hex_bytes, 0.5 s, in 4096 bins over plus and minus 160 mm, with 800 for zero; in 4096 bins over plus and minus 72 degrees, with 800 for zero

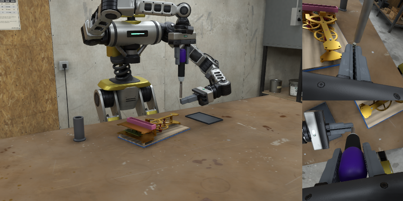R 130 178 1329, 1 100 -1, -87 0 -49, 35. L 140 354 1335, -92 21 -32, -33 0 95, 2. Base. Camera 450, 0 25 97, 100 1 0

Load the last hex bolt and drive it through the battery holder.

8067F98C2800800800FFF8027FB809801837804F40800800800
